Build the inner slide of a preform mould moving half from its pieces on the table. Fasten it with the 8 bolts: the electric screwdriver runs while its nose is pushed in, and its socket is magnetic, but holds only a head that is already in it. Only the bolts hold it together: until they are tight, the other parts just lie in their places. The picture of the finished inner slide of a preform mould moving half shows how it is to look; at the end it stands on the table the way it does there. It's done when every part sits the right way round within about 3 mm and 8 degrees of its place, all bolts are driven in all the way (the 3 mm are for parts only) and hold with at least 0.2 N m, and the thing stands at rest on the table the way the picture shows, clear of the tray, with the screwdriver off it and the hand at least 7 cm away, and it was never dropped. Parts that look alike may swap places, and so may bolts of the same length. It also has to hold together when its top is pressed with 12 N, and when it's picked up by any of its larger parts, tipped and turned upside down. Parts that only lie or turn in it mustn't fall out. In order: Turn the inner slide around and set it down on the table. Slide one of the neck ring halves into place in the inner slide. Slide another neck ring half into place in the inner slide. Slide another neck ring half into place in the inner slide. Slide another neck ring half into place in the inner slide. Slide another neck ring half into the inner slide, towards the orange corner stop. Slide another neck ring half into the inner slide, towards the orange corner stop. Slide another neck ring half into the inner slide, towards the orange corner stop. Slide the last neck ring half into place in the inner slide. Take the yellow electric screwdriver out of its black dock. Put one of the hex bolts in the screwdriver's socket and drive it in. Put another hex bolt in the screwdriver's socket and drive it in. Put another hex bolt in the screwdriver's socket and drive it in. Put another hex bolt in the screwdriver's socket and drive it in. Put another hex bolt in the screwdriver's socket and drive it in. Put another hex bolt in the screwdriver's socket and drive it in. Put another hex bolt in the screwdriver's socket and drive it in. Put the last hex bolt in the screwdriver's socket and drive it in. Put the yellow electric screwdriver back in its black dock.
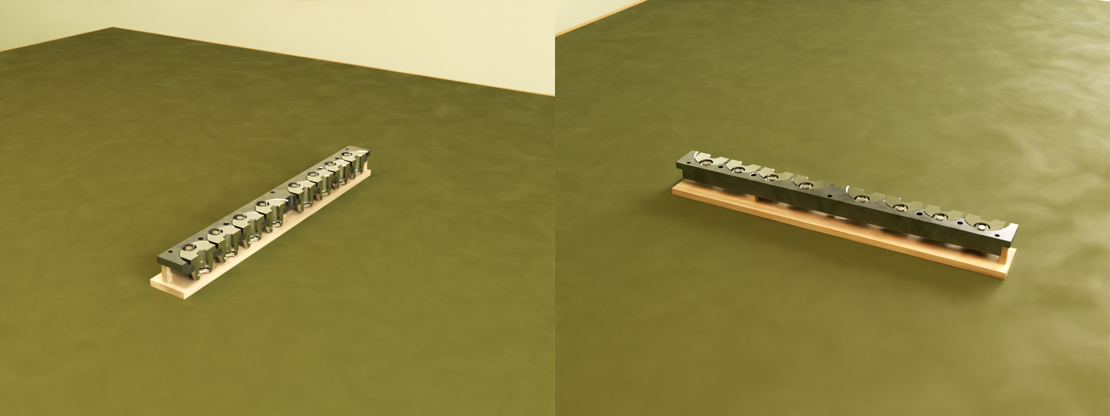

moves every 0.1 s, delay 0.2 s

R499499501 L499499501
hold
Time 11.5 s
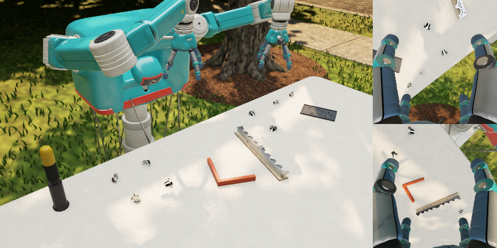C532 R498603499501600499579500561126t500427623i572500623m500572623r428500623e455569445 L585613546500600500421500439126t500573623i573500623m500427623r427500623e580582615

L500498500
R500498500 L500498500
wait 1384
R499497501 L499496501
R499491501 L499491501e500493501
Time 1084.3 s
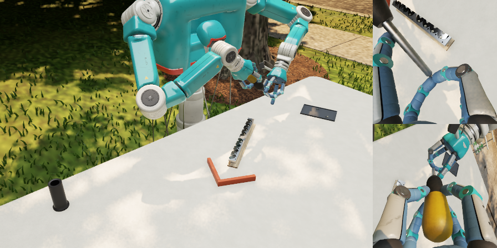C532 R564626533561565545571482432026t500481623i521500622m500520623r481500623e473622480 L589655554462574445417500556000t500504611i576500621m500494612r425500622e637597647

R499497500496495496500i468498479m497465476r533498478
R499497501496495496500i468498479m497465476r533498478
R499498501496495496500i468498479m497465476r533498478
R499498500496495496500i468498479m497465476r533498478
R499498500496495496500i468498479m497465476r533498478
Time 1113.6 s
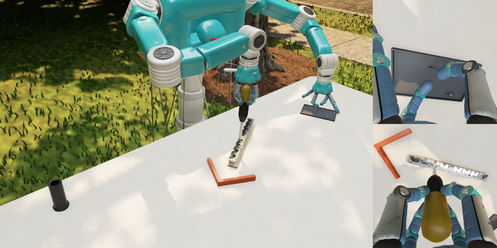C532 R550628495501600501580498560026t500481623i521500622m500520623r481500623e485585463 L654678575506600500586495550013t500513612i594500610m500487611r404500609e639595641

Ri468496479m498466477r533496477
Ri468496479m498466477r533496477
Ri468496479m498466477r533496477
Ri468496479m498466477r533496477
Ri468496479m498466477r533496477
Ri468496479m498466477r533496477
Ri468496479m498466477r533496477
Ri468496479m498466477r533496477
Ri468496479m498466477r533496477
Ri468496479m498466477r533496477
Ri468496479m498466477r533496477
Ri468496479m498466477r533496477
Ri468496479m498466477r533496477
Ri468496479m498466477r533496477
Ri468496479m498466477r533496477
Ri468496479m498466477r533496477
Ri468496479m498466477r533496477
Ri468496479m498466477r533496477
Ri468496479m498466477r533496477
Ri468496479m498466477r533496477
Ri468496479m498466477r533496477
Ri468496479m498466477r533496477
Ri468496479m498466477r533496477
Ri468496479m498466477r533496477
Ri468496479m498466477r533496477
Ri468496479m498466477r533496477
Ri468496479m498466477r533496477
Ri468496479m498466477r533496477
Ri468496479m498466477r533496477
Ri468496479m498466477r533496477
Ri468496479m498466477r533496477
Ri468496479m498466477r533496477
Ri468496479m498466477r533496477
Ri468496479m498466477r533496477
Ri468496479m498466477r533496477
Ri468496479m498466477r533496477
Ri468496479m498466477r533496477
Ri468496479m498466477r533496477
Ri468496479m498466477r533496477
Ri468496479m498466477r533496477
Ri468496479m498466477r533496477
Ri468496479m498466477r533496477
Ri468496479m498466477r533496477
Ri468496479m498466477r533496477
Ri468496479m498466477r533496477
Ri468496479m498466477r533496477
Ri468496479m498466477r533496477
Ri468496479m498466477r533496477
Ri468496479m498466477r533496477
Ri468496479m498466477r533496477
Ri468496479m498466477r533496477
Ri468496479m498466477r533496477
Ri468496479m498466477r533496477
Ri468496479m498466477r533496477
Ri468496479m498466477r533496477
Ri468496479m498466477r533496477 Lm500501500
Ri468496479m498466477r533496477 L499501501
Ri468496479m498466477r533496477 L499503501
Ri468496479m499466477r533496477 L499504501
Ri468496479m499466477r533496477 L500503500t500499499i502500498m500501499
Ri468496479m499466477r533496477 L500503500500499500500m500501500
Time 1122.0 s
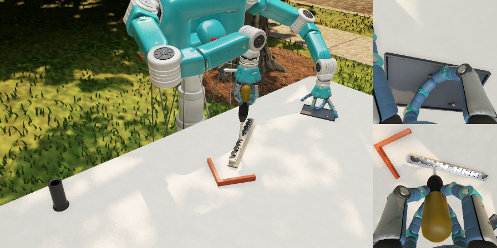C532 R550628495502600501580498560026t500481623i521500622m500521623r481500623e486585463 L655683575506600500586495551000t500505612i596500609m500494612r404500609e638598639

Ri468496479m499466477r533496477 Lt500498498i496500504m500504497
Ri468496479m499466477r533496477 Lt500497499i495500504m500504498
Ri468496479m499466477r533496477 Lt500496498i495500504m500506497r505500504
Ri468496479m499466477r533496477 Lm500506496r505500504
Ri468496479m499466477r533496477 Li495500504r505500504
Ri468496479m499466477r533496477 Lt500496497i495500504r505500504
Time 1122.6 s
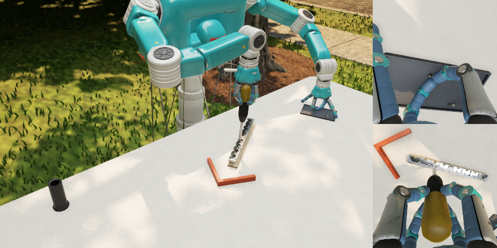C532 R550628495502600501580498560026t500481623i521500622m500521623r481500623e486585463 L654683575506600500586495551000t500505611i592500612m500494611r408500612e638599640

Ri468496479m499466477r533496477 L499495501
Ri468496479m499466477r533496477 L499490501i495500504r505500504
Ri468496479m499466477r533496477 L500487500i496500503r505500504
Ri468496479m499466477r533496477 L500487500r504500503
Ri468496479m499466477r533496477 L500491500r502500502
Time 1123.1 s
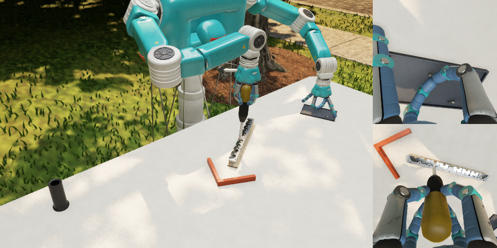C532 R551628495501600501580498560026t500481623i521500622m500521623r481500623e486585463 L654680575506600500586495551000t500505611i587500616m500494611r412500615e638597640

Ri468496479m499466477r533496477 L500495501
Ri468496479m499466477r533496477
Ri468496479m499466477r533496477
Ri468496479m499466477r533496477
Ri468496479m499466477r533496477
Ri468496479m499466477r533496477
Ri468496479m499466477r533496477
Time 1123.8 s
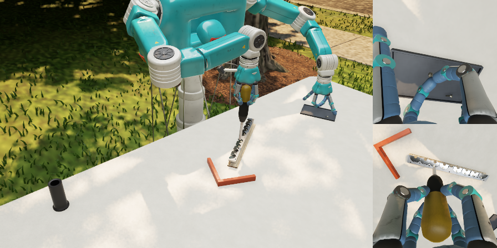C532 R551628495502600501580498560026t500481623i521500622m500521623r481500623e486585463 L654679575506600500586495551000t500505611i586500617m500494611r416500618e638596641

Ri468496479m499466477r533496477
Ri468496479m499466477r533496477 Lm500507495
Ri468496479m499466477r533496477
Ri468496479m499466477r533496477
Ri468496479m499466477r533496477
Ri468496479m499466477r533496477
Ri468496479m499466477r533496477 L499498500
Ri468496479m499466477r533496477 L498501497500500502500
Ri468496479m499466477r533496477 L496504493500500505500
Ri468496479m499466477r533496477 L496505493500500505500
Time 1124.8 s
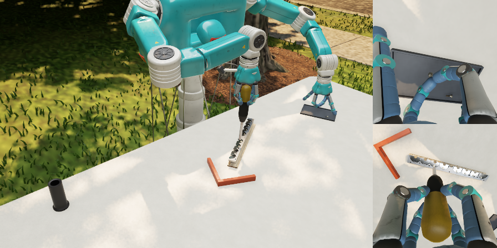C532 R550628495502600501580498560026t500481623i521500622m500521623r481500623e486585463 L654679575505600500586496551000t500505611i586500617m500494611r416500618e638596640

Ri468496479m499466477r533496477 L498505496
Ri468496479m499466477r533496477 L499505499
Ri468496479m499466477r533496477 L500504500
Ri468496479m499466477r533496477 L500503501
Ri468496479m499466477r533496477 L501503500500500501500t500497498m500506496r497500498
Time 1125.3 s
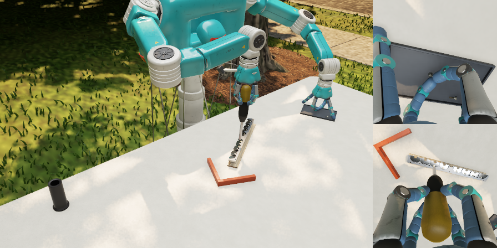C532 R550628495502600501580498560026t500481623i521500622m500521623r481500623e486585463 L653682573501600500586499551000t500505611i586500617m500494611r416500618e638599637

Ri468496479m499466477r533496477 L501502500t500499499m500502498r499500500
Ri468496479m499466477r533496477 Lt500501500m500499500r501500500
Ri468496479m499466477r533496477 Lt500502500m500498500r501500500
Ri468496479m499466477r533496477 Lt500504500m500496500r498500499
Ri468496479m499466477r533496477 Lt500505500m500495500r499500500
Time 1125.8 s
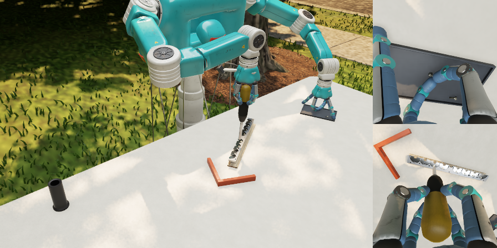C532 R550628495502600501580498560026t500481623i521500622m500521623r481500623e486585463 L653682573501600498586500551000t500506611i586500617m500494611r416500618e638599638

Ri468496479m499466477r533496477 Lt500505500i504500497m500495500r495500497
Ri468496479m499466477r533496477 Li508500493r492500494
Ri468496479m499466477r533496477 Li509500493
Ri468496479m499466477r533496477 L500498500i504500497r486500488
Ri468496479m499466477r533496477 L501493499i504500497r485500487
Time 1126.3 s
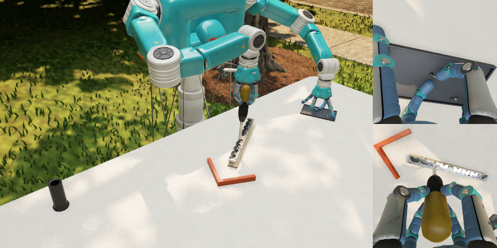C532 R550628495502600501580498560026t500481623i521500622m500521623r481500623e486585463 L653683573501600498586500550010t500512611i590500614m500488611r414500617e638599638

R500498500i468496479m499466477r533496477 L501489498i503500497r486500488
Ri468496479m499466477r533496477 L500487500i503500497r494500494
Ri468496479m499466477r533496477 L499488501i503500497r500500499
Ri468496479m499466477r533496477 L499491501i502500498r502500502
Ri468496479m499466477r533496477 L499494501i502500498
